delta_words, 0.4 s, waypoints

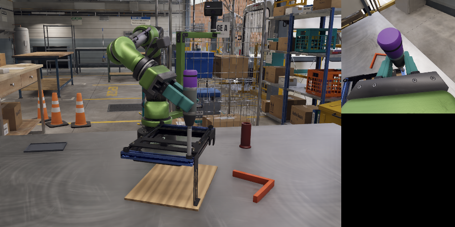R 45 152 773, 78 56 -28, -34 -1 -94, 34. Camera 431, 0 22 97, 100 0 0

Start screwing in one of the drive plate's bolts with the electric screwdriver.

R right 1 down 7 near 1 tipaway 1 close 34
